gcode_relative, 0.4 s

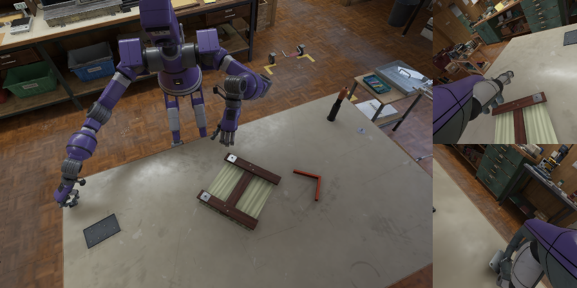R 623 -562 16, 0 0 -100, 57 -82 0, 0, tips 18 36 105, 19 58 108, 7 45 63, -11 43 56. L 561 209 294, 0 0 -100, -94 34 1, 0, tips 65 -96 80, 23 -81 105, 5 -84 111, -13 -79 106. Base. Camera 1230 125 1119, -61 3 -79, 12 99 -5

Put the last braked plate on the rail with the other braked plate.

T1 G91 G1 X-4.1 Y28.7 Z56.4 A0.0 B0.2 C4.9 S0.5
T1 M100 (thumb) 0.7 0.1 0.9
